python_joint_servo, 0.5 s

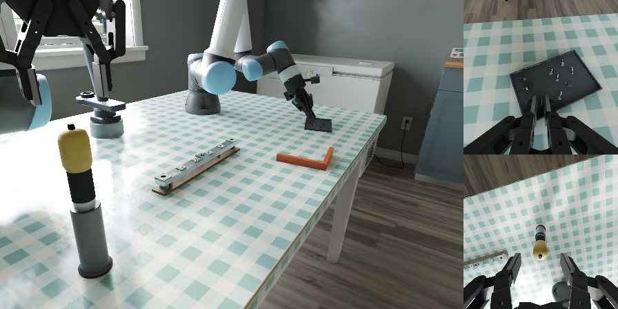R joints -14 -8 108 100 90 1, 508 -393 276, 0 0 -100, -26 -97 0, 63. L joints -56 14 155 188 58 123, 468 560 30, 60 -6 -80, -10 -99 0, 11. Camera 843 -585 342, -49 78 -39, 84 54 3
right.servo_j([-0.242, -0.136, 1.879, 1.737, 1.572, 0.023])
right.gripper.move(0.063)
left.servo_j([-0.985, 0.250, 2.703, 3.290, 1.006, 2.153])
left.gripper.move(0.011)

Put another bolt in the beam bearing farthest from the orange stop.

right.servo_j([-0.241, -0.135, 1.878, 1.736, 1.572, 0.024])
left.servo_j([-0.987, 0.252, 2.701, 3.288, 1.007, 2.152])
left.gripper.move(0.005)
